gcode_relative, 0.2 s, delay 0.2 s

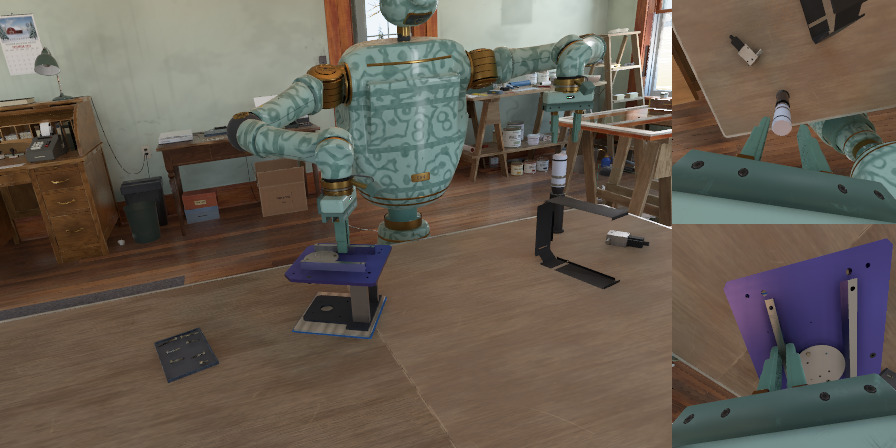R 486 -338 143, 0 0 -100, 85 -53 0, 8. L 357 320 271, 0 0 -100, -42 -91 0, 39. Base. Camera 1406 -572 537, -91 22 -34, 27 96 -9

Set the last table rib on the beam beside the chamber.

T1 G91 G1 X0.8 Y0.2 Z-0.1 A-0.2 B-0.1 C0.1 S22.1
